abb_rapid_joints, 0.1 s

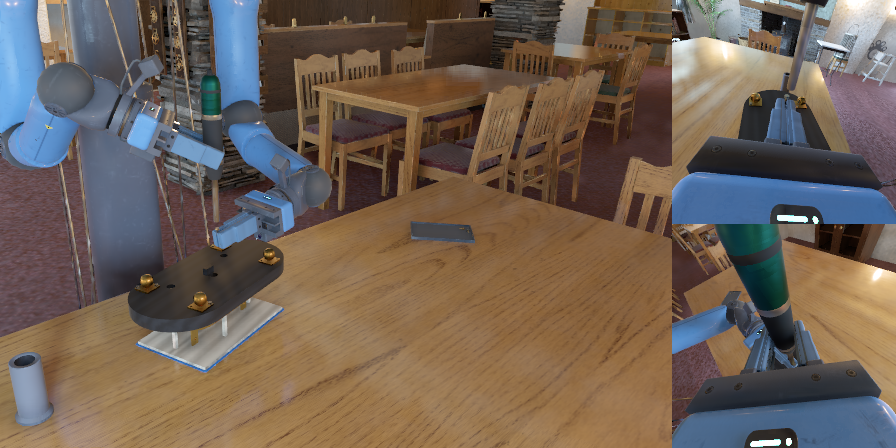R joints -3 -5 129 53 -84 132, 454 -20 309, 38 81 -44, 91 -42 0, 30. L joints -3 -6 91 82 -72 88, 453 -10 168, 26 -95 -15, -96 -26 0, 2. Torso joints 724. Base. Camera 1291 -403 573, -74 55 -38, 58 81 3
T_ROB_R: MoveAbsJ [-2.7,-5.2,128.6,53.3,-83.9,132.1], vmax, fine, tool0;
T_ROB_R: g_MoveTo 29.9;
T_ROB_L: MoveAbsJ [-2.7,-5.6,91.0,81.7,-71.7,88.4], vmax, fine, tool0;
T_ROB_L: g_MoveTo 1.7;
Set_torso [724.4];
Set_base [0.0,0.0,0.0];

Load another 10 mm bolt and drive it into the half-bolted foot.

T_ROB_R: MoveAbsJ [-2.5,-5.3,128.0,53.6,-83.6,131.4], vmax, fine, tool0;
T_ROB_R: g_MoveTo 0.0;
T_ROB_L: MoveAbsJ [-2.7,-5.6,91.0,81.7,-71.7,88.3], vmax, fine, tool0;
T_ROB_L: g_MoveTo 0.0;
Set_base [0.0,-0.1,0.0];
